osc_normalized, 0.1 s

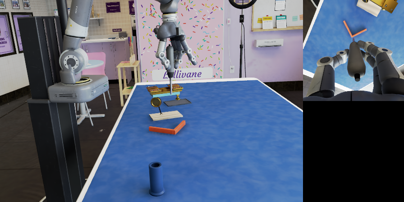R 547 -49 313, 1 0 -100, 66 75 1, 19, tips 0 -20 176, 30 18 178, 0 23 178, -30 103 173. Base. Camera 780 -1210 504, -26 92 -28, 96 26 -6

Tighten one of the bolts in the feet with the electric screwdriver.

[-0.023, 0.142, 0.017, 0.000, 0.000, 0.000, 0.94, 0.000, 0.000, 0.000, 0.000, 0.000, 0.000, 0.000, 0.000, 0.000, 0.000, 0.000, 0.000, 0.000, 0.000, 0.000]
